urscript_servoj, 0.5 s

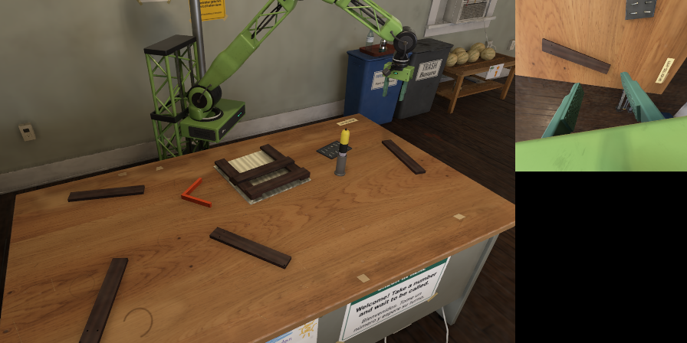R joints -6 38 83 1 59 -66, 936 90 267, 0 2 -100, -94 33 0, 64. Torso joints 569. Base. Camera 918 -1498 876, -30 77 -56, 93 36 -1
servoj([-0.0964, 0.6625, 1.4493, 0.0247, 1.0243, -1.1452])
rq_move(98)
set_torso([0.569])
set_base([0.000, 0.000, 0.0000])

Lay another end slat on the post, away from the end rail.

servoj([-0.0090, 0.8034, 1.3235, 0.0953, 1.0202, -1.6413])
rq_move(79)
